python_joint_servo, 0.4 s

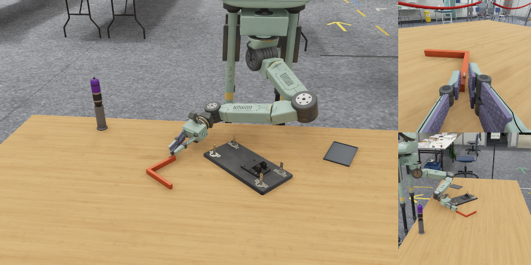R joints -31 78 114 133 12 -71 86, 673 -325 38, 80 -54 -26, -55 -83 0, 12. Torso joints 601. Base. Camera 1839 -107 788, -86 -9 -50, -10 99 -1
arm.servo_j([-0.548, 1.368, 1.988, 2.317, 0.212, -1.233, 1.495])
arm.gripper.move(0.012)
torso.move(0.601)
base.move(0.000, 0.000, 0.000)

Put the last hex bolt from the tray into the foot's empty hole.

arm.servo_j([-0.544, 1.367, 1.987, 2.308, 0.210, -1.228, 1.496])
